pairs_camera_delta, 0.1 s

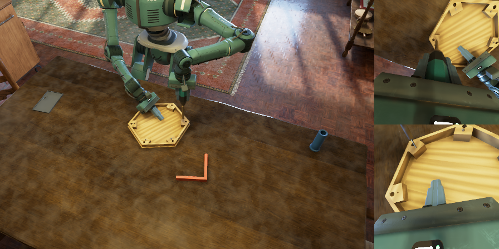R -132 -34 1448, 62 74 26, -53 65 -54, 0. L -18 -123 1295, 0 63 78, -99 -11 8, 34. Base. Camera 1111, 0 -64 -77

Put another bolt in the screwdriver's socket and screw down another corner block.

R: position x=-1 y=+2 z=+4 rotation rx=+0.5 ry=-0.4 rz=+0.3 | L: position x=+0 y=+1 z=+1 grip=-34 | base forward=+0 left=+0 turn_left=+0.0
